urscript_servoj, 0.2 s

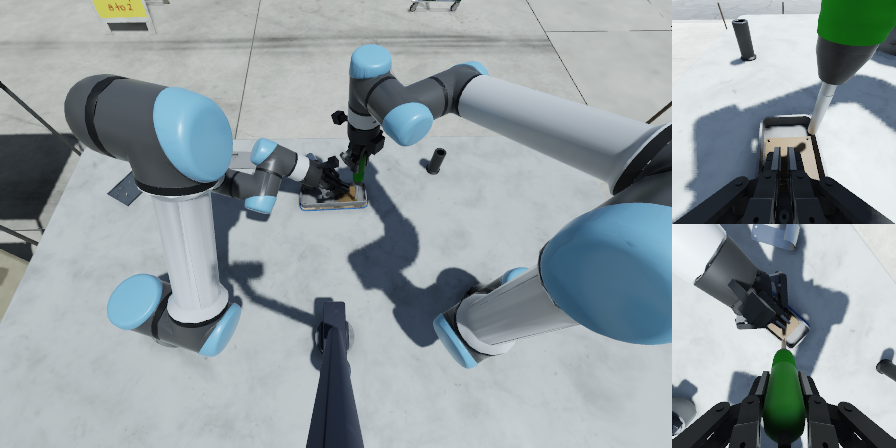R joints 28 1 108 109 90 -15, 416 -75 217, 0 0 -100, 69 -73 0, 31. L joints 18 30 129 179 42 116, 449 -31 52, 0 -79 -62, -100 1 0, 7. Camera -96 -1 845, 46 -1 -89, -2 -100 0
servoj([0.4963, 0.0204, 1.8890, 1.9049, 1.5698, -0.2632]) # right
rq_move(162) # right
servoj([0.3059, 0.5247, 2.2453, 3.1305, 0.7289, 2.0329]) # left
rq_move(234) # left

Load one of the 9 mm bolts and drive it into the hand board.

servoj([0.4945, 0.0212, 1.8965, 1.9132, 1.5699, -0.2651]) # right
rq_move(191) # right
servoj([0.3059, 0.5246, 2.2460, 3.1320, 0.7291, 2.0338]) # left
rq_move(230) # left
